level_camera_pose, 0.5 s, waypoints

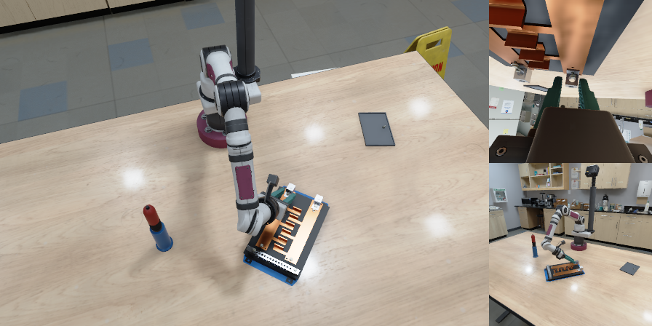R 104 925 556, 44 61 66, -85 4 52, 24. Camera 972, -2 81 59, 100 2 0
R526731389544561566415504552024

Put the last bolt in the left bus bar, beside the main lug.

R542723390536570562407535513024
